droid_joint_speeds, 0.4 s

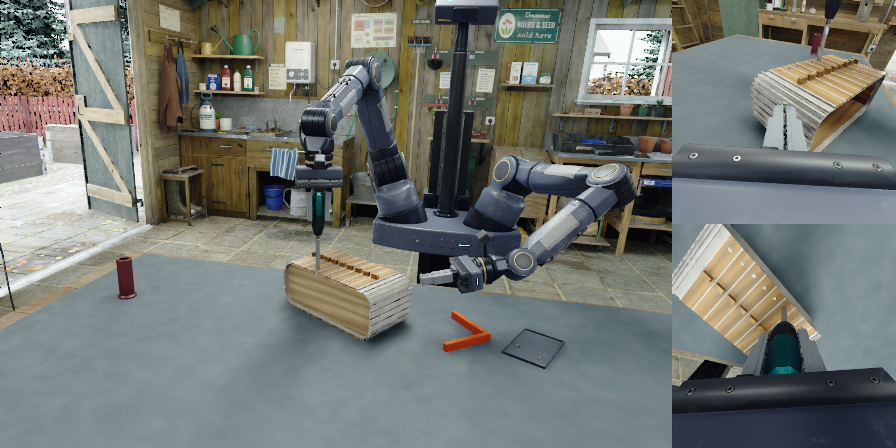R joints -11 31 -27 79 -5 67 -32, 523 -318 266, 2 2 -100, 36 -93 -1, 31. L joints 29 74 38 92 55 29 34, 544 -47 138, 24 -95 -19, -97 -24 0, 2. Torso joints 532. Base. Camera 1608 -47 567, -94 -20 -28, -21 98 3

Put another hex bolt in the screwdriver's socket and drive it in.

[-0.28, 0.05, -0.10, 0.04, -0.25, 0.00, 0.30, 1.00, 0.00, 0.00, 0.00, 0.00, 0.00, 0.00, 0.00, 1.00, 0.000, 0.000, 0.000, 0.000]
